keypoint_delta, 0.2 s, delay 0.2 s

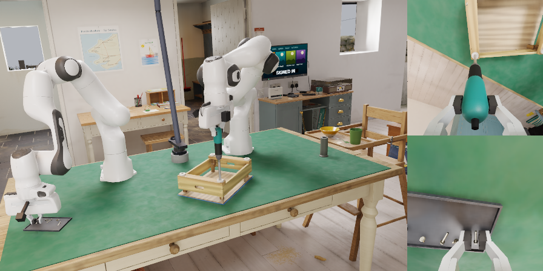R -695 634 1185, 0 100 0, -100 0 -1, 10. L 34 345 1286, 0 100 0, 57 0 82, 35. Camera 650, -2 27 96, 100 6 0

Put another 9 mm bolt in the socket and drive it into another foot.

R500500500504500500495500500 L501506500493500492505499509
